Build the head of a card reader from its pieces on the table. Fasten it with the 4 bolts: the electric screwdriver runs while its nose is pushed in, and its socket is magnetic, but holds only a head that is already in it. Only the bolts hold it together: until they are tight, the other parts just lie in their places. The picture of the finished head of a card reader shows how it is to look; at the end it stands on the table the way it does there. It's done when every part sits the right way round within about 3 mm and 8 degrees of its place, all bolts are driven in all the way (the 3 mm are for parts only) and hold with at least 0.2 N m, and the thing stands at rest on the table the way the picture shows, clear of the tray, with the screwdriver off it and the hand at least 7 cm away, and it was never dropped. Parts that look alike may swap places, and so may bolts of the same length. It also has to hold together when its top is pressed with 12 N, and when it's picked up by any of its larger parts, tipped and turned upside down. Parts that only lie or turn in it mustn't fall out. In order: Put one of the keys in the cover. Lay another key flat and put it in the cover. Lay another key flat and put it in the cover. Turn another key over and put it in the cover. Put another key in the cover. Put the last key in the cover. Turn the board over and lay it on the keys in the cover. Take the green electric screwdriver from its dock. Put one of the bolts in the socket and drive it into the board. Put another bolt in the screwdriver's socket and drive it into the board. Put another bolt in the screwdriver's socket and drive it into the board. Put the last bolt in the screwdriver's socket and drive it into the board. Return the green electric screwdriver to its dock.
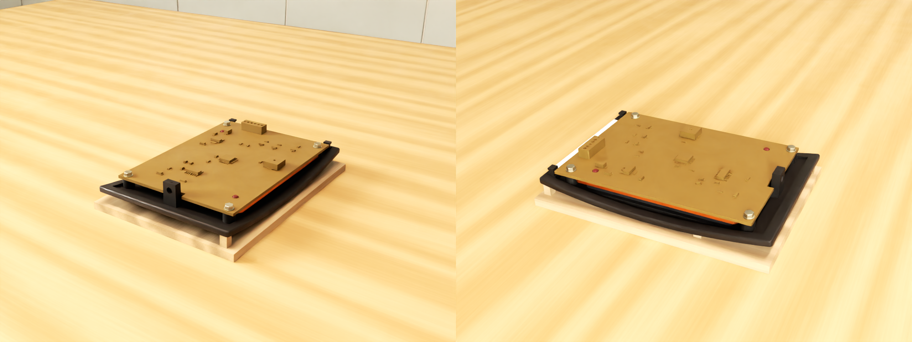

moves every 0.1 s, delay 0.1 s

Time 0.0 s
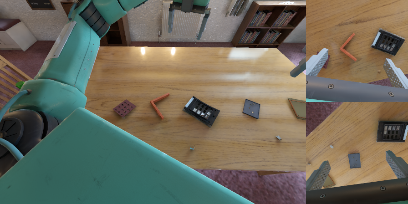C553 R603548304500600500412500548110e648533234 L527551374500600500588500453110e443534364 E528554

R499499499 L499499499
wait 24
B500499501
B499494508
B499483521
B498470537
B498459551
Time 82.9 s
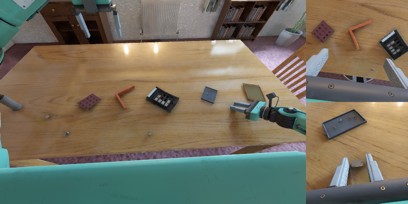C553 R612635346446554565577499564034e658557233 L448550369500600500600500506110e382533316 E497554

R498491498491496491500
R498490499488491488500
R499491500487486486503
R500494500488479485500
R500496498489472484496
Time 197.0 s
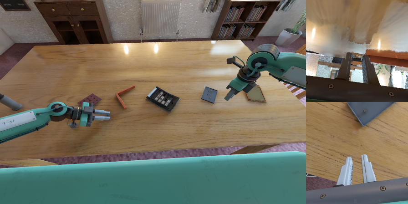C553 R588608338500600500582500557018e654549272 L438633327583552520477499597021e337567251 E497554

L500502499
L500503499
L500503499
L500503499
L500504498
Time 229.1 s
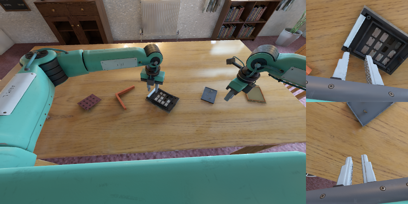C553 R587608337500600500582500557018e653549272 L491618358500600501599500485034e401556326 E497554

L447486487499469500500
L447489486499469500500
L449490486500470500500
L449495487500470501500
L448499489499470501505
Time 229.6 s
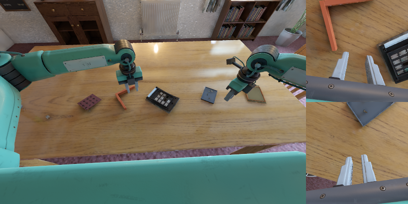C553 R588608337500600500582500557018e653549272 L464611351500600501592499540034e376554314 E497554

L447501488499469500500
L447499487500470500497
L447499486500470500500e463497462
Re499500502 L447500486500470500500
L447501486500470500500e467497459
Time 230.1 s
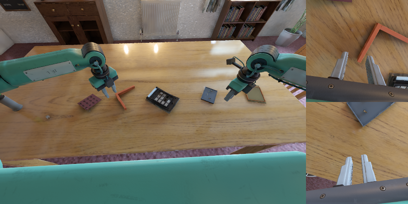C553 R588610337500600500582500557018e654550272 L437613345500600500556500583036e355555294 E497554

Re499505502 L447502486500470500500
L448497488500469500500
L450497487499470500500
L449498487499470501500
L448497488500470501500
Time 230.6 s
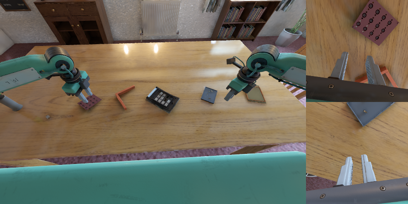C553 R588608338500600500582500557018e654549272 L410611339501600500503500600036e342552271 E497554

L449501487500471500500
L448504486500470500500
L448506487500470501500
L448506488500470501500
L449506486500470500500
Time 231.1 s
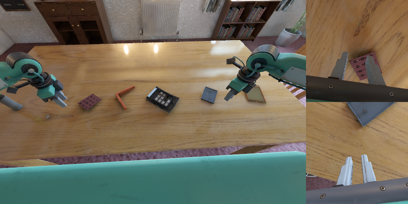C553 R588608338500600500582500557018e654549272 L382613332500600500450500587036e336552250 E497554

L450507484500470500500
L451507485500471501500
L454508487500473501500
L462509490500478501500
L471510493500483500500
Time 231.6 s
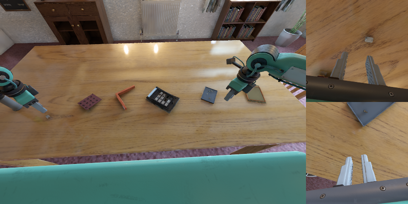C553 R588608338500600500582500557018e654549272 L357617325500600500414501550036e334551235 E497554

L483508496500489500500
L493505498
L498502499501498501500
hold
L500499499500500500500
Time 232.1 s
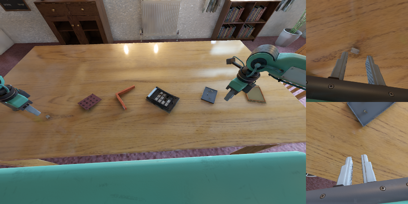C553 R588608338500600500582500557018e654549272 L350621324500600500407500537036e334551233 E497554

hold
hold
hold
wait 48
L501499499500502500500
L501500499500507500500
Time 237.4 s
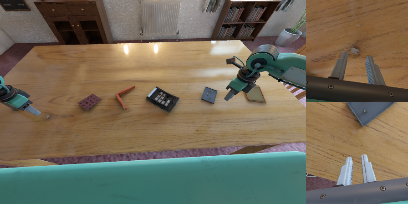C553 R588608338500600500582500557018e654549272 L350621324500600500407500538036e334551233 E497554

L502502500500514500503
L502504501500521500500
L502505502500530500495
L502506502501538500500
L502507502501542500497
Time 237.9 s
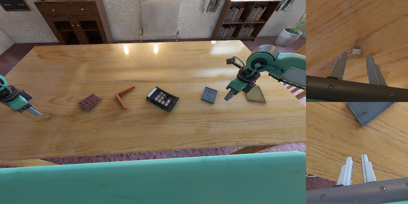C553 R588608338500600500582500557018e654549272 L351623325500600500428501569033e334551235 E497554

L503508502500545500500
L503508502500544500500
L502507502500544500500
L502507502501544500497
L502508502501542500507
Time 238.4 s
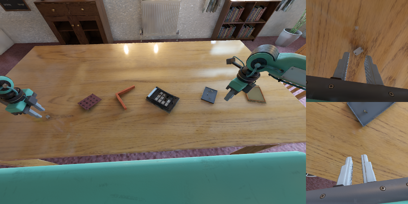C553 R588608338500600500582500557018e654549272 L352627326500600500501500600028e334552237 E497554

L502509502500536500500e500499507
L501508501500528500500
L501506501500520500500
L500505499500511500500
L500501499500505500503
